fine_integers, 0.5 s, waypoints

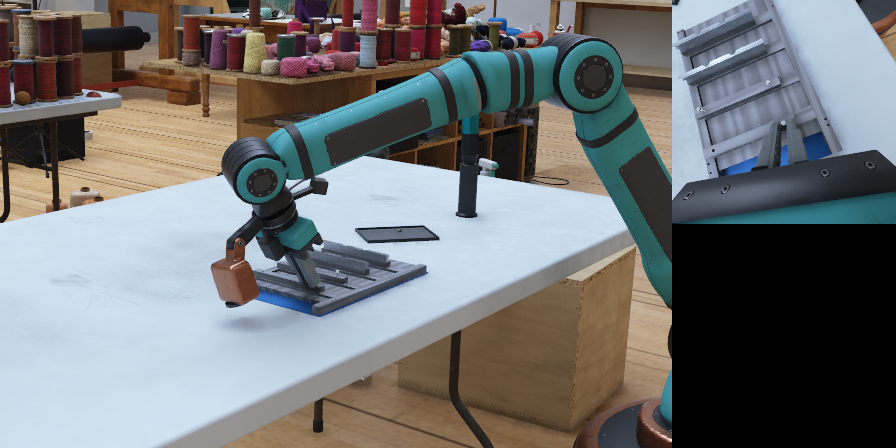R 585 554 40, -11 -51 -86, -97 22 0, 10. Base. Camera -409 1958 572, 54 -80 -25, -83 -56 2
58458,55407,3977,16688,-20966,4707,1001,0,0,0

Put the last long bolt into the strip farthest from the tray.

58458,55407,6177,16741,-21049,4711,1401,8,78,0
